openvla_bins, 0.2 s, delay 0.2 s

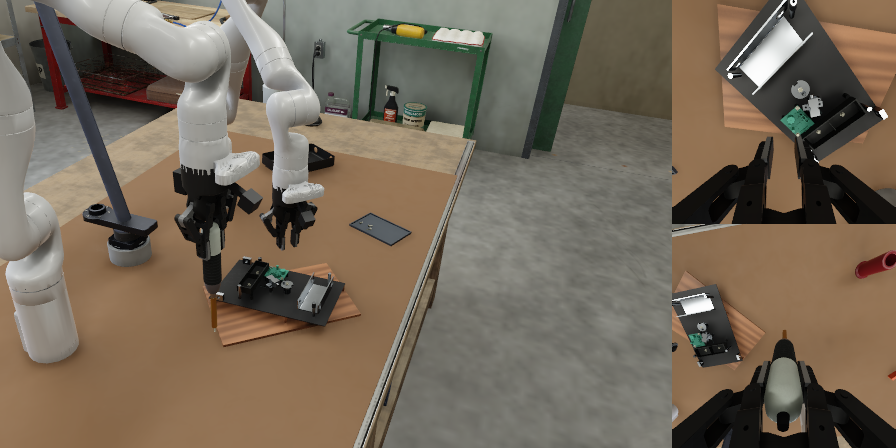R -207 27 946, -6 86 51, -46 43 -78, 30. L -108 31 1291, -8 83 55, -86 22 -46, 24. Camera 829, 6 -86 -51

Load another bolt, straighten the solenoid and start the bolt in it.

128 128 128 128 128 128 62 121 141 126 126 118 121 73
